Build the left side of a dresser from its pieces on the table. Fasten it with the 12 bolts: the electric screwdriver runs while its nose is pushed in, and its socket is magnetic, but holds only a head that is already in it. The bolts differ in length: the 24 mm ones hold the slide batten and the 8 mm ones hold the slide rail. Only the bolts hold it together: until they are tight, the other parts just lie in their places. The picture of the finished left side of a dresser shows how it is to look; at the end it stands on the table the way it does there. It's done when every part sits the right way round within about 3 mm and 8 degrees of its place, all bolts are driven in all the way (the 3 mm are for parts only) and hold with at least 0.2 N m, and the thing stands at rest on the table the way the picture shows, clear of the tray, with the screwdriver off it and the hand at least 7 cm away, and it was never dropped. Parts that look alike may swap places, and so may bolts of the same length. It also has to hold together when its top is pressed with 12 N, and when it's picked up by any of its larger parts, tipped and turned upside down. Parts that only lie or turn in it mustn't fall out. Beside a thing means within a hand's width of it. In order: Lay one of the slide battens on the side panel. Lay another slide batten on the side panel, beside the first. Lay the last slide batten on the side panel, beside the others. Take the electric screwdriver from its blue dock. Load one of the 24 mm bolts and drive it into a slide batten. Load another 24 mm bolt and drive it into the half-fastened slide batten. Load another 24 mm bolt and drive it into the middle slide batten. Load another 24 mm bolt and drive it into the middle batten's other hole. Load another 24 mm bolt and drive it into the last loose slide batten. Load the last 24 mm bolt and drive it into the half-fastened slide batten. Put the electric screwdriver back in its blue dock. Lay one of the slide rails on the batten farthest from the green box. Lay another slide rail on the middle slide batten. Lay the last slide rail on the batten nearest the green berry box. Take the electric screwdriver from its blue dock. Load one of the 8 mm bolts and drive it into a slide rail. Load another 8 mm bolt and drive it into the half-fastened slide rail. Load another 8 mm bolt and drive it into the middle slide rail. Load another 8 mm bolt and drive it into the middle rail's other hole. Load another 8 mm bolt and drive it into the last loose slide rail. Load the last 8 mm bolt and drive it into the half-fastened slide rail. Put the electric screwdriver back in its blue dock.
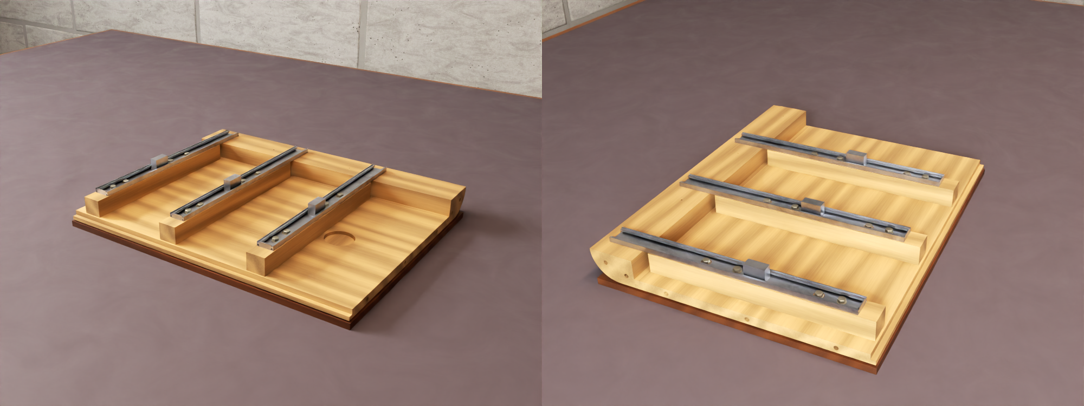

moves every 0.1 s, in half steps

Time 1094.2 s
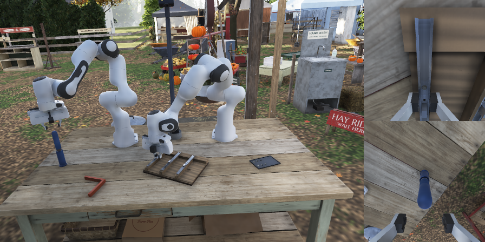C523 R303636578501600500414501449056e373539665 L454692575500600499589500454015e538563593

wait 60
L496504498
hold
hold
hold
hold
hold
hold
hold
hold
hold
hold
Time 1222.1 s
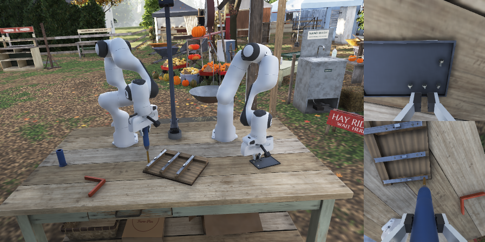C523 R443642553501600501443501418032e392535646 L601697564500600500405499469009e611552623

R500510500 L500514500
R500508500 L500508500
R500506500 L500506500
R500504500 L500506500
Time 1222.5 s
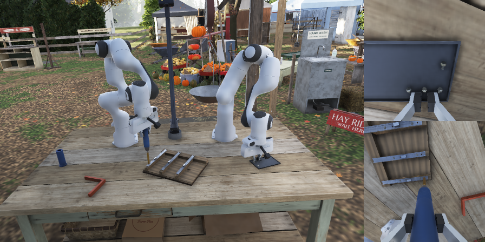C523 R443643553501600500443501418032e393535645 L601699564500600500405499468009e612553622

L500504500
R500502500
L500500502
R498502500
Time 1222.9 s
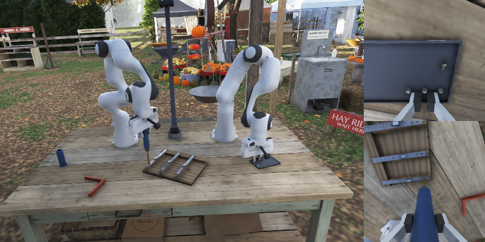C523 R443644553501600501443501418032e393535644 L601699564500600500405499468009e613554622

R498502500
R500504500
R502502500
R500502500
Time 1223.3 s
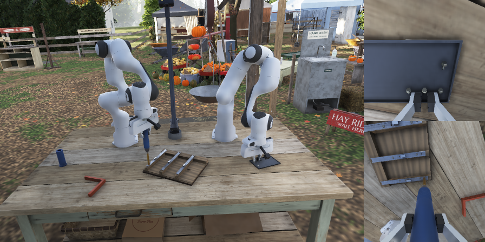C523 R443645553500600501443501418032e393535644 L601699565500600500405499468009e613554622

R500502500
hold
hold
hold
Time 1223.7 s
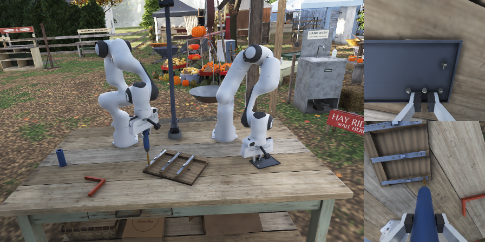C523 R443645553500600501443501418032e393535644 L601699565500600500405499468009e613554622

hold
hold
hold
hold
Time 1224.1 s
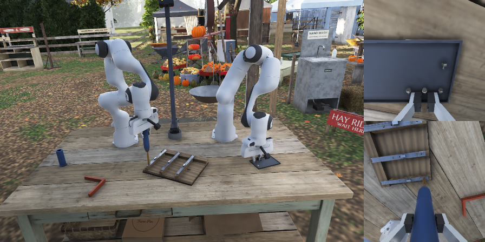C523 R443645553500600501443501418032e393535644 L601699565500600500405499468009e613554622

hold
hold
hold
hold
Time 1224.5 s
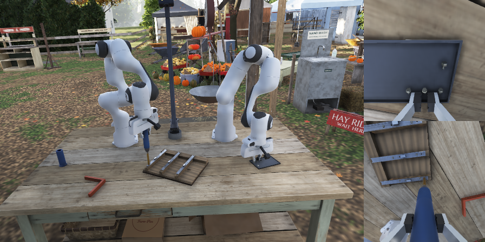C523 R443645553500600501443501418032e393535644 L601699565500600500405499468009e613554622

hold
hold
hold
hold
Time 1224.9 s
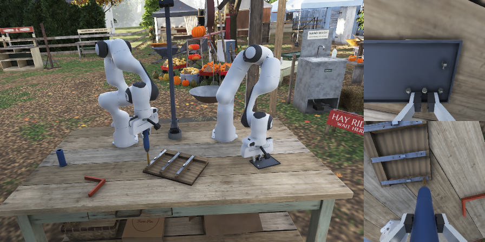C523 R443645553500600501443501418032e393535644 L601699565500600500405499468009e613554622

hold
L500502500
hold
hold
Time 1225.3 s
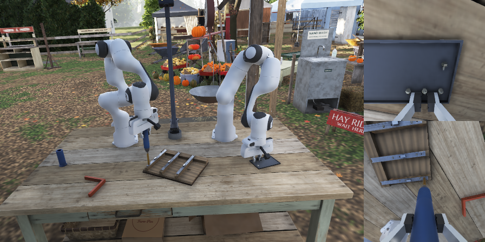C523 R443645553500600501443501418032e393535644 L601699565499600500405499468009e613554621

hold
hold
hold
hold
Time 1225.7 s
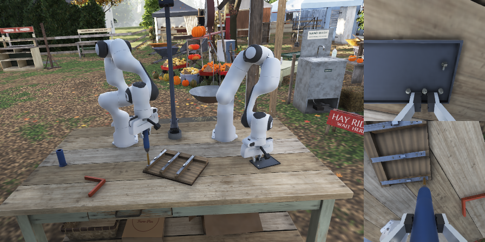C523 R443645553500600501443501418032e393535644 L601699565500600500405499468009e613554621

hold
hold
hold
hold
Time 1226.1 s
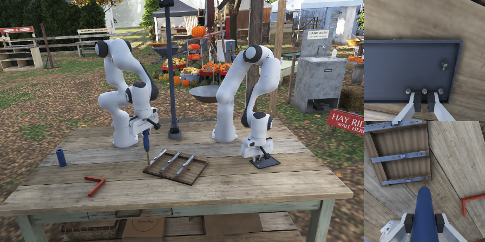C523 R443645553500600501443501418032e393535644 L601699565500600500405499468009e613554621

hold
hold
hold
hold
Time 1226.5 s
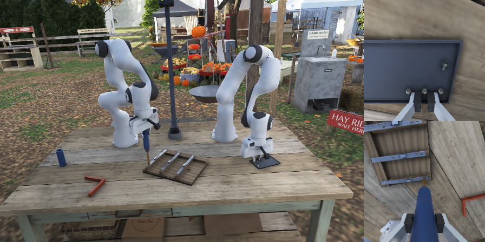C523 R443645553500600501443501418032e393535644 L601699565500600500405499468009e613554621

hold
hold
hold
hold
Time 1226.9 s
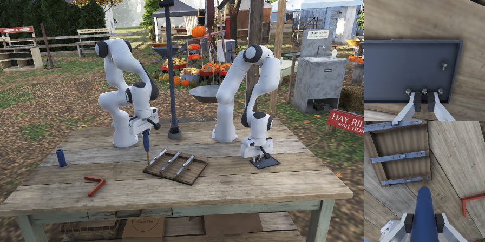C523 R443645553500600501443501418032e393535644 L601699565500600500405499468009e613554621

hold
hold
hold
hold
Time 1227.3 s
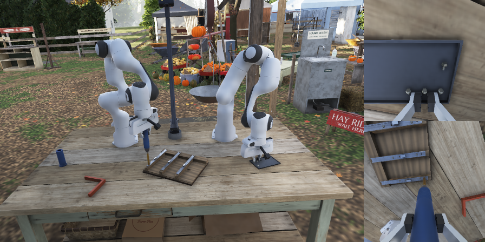C523 R443645553500600501443501418032e393535644 L601699565500600500405499468009e613554621

hold
hold
hold
hold
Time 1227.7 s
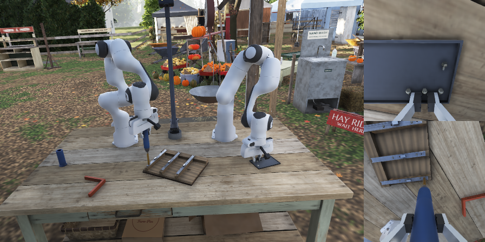C523 R443645553500600501443501418032e393535644 L601699565500600500405499468009e613554621

hold
hold
hold
hold
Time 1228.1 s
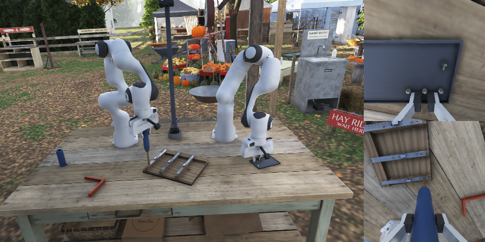C523 R443645553500600501443501418032e393535644 L601699565500600500405499468009e613554621

hold
hold
hold
hold
